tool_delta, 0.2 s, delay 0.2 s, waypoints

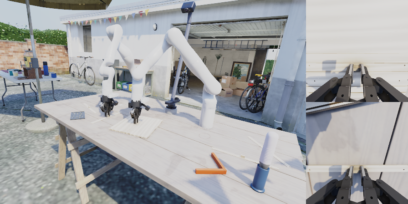R -315 436 1145, 0 100 0, -51 0 -86, 17. L -91 428 1035, 0 100 0, -36 0 -93, 17. Camera 466, 2 27 96, 100 -6 0

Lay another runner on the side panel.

R500500500500500500483 L500500500500500500484
